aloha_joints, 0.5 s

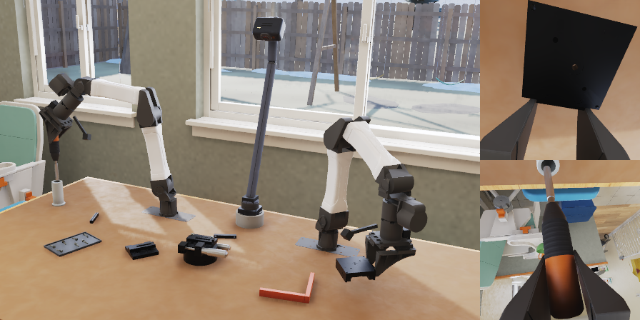R joints -75 9 72 54 90 0, 169 -721 255, 17 -68 -72, 97 24 0, 36. L joints -50 2 115 63 92 73, 256 476 63, -3 1 -100, -84 -54 2, 52. Camera 1555 667 728, -87 -40 -28, -42 91 2
[-0.872, 0.043, 2.010, 1.099, 1.604, 1.275, 0.69, -1.315, 0.161, 1.262, 0.946, 1.578, 0.006, 0.48]

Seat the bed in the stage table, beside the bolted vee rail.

[-0.734, 0.043, 1.989, 1.111, 1.604, 1.064, 0.55, -1.315, 0.161, 1.262, 0.946, 1.578, 0.006, 0.35]
